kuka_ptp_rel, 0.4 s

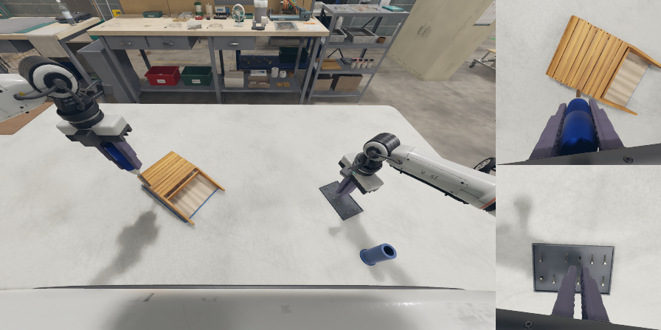R joints 51 58 -68 92 -113 80 -73, 453 -360 36, 1 -4 -100, 96 28 0, 9. L joints 82 65 -81 99 -93 93 33, 459 364 209, 0 0 -100, -1 -100 0, 37. Torso joints 406. Base. Head 0 52. Camera 145 0 608, 62 0 -79, 0 -100 0

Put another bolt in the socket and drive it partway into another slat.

R: GRIP(9.7)
L: PTP_REL {A1 -0.42, A2 -0.09, A3 -0.17, A4 -0.11, A5 -0.28, A6 -0.52, A7 -0.01}
L: GRIP(0.1)
